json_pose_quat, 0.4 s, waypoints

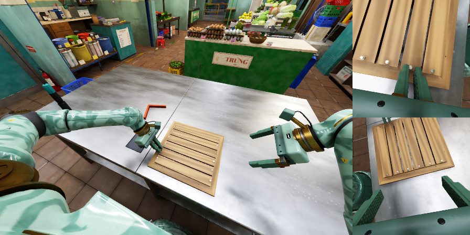R 461 -136 192, 1 59 -81, 100 -3 -1, 110. L 400 225 43, 0 -51 -86, -100 0 0, 10. Base. Head 23 46. Camera 162 32 561, 64 27 -72, 39 -92 0
{"right": {"position": [0.461, -0.136, 0.192], "rotation": [0.217, -0.683, -0.662, -0.219], "gripper": 0.110}, "left": {"position": [0.400, 0.225, 0.043], "rotation": [0.187, 0.682, -0.682, 0.187], "gripper": 0.010}, "base": [0.000, 0.000, 0.000], "head": [0.404, 0.796]}

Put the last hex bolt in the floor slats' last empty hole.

{"left": {"position": [0.403, 0.232, 0.067], "rotation": [0.198, 0.709, -0.652, 0.182]}, "head": [0.406, 0.795]}
